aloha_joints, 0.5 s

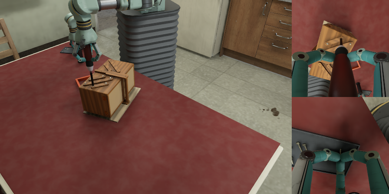R joints 62 36 -87 88 -139 91 73, 502 -210 5, 0 0 -100, -69 72 0, 1, tips 0 -9 132, 7 4 131, -8 5 132. L joints 114 59 -116 57 -115 112 -32, 517 576 318, 1 2 -100, 99 17 1, 26, tips 0 23 132, 18 -9 132, -17 -8 132. Torso joints 399. Base. Camera 634 1547 835, -29 -74 -61, -93 37 -1
[1.996, 1.036, -2.027, 0.990, -2.001, 1.951, -0.559, 0.18, 0.000, 0.023, 0.132, 0.018, -0.009, 0.132, -0.017, -0.008, 0.132, 1.088, 0.632, -1.512, 1.530, -2.427, 1.588, 1.273, 0.01, 0.000, -0.009, 0.132, 0.007, 0.004, 0.131, -0.008, 0.005, 0.132, 0.399, 0.000, 0.000, 0.000]

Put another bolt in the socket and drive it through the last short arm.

[1.986, 1.034, -2.026, 0.982, -1.994, 1.949, -0.564, 0.08, 0.000, 0.008, 0.123, -0.001, 0.003, 0.116, 0.000, 0.002, 0.119, 1.129, 0.651, -1.500, 1.554, -2.414, 1.640, 1.305, 0.07, 0.000, -0.013, 0.133, 0.012, 0.006, 0.132, -0.012, 0.007, 0.132, 0.399, 0.000, 0.000, 0.000]
